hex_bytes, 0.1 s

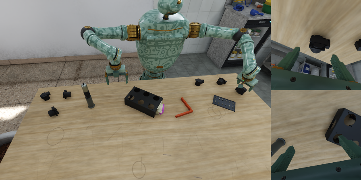R -114 616 665, 0 100 0, 99 0 12, 110. L 807 708 725, 44 87 22, -46 1 89, 78. Base. Camera 797, 0 72 69, 100 -1 0

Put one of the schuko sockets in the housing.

80080080080080080000082E80A85D7FA8077F54A2800800800
